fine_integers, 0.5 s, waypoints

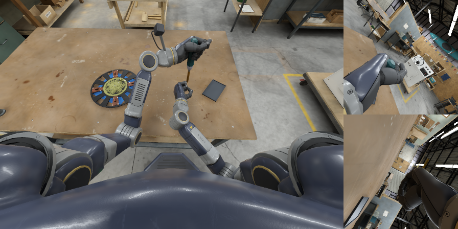R 500 -96 860, 67 -71 -22, 73 68 0, 0, tips 18 41 106, 19 52 108, 6 45 63, -10 43 56, -22 42 51. L 496 -146 1074, -27 -96 -4, -96 27 -3, 0, tips 34 -66 102, 20 -41 65, 5 -40 66, -9 -34 61, -22 -33 58. Base. Head 0 64. Camera 96 -1 1350, 44 0 -90, 0 -100 0
49989,-9627,86017,7297,16753,-5814,0,1773,4059,10586,1903,5248,10771,632,4493,6251,-983,4280,5592,-2155,4198,5125,49615,-14638,107417,10131,-13794,10085,0,3420,-6551,10177,2009,-4144,6520,517,-3955,6569,-930,-3396,6122,-2240,-3260,5832,0,0,0,8,11113

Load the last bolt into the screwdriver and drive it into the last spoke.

50830,-9062,86012,7246,16762,-5823,0,1982,5451,9735,2197,3907,9837,628,4432,6329,-1037,4264,5589,-2132,4151,5097,49111,-15194,106443,10184,-13833,10108,0,3439,-6676,10087,2091,-4670,5653,573,-4555,5570,-1129,-4494,5621,-2173,-4051,5044,0,14,0,-15,11104
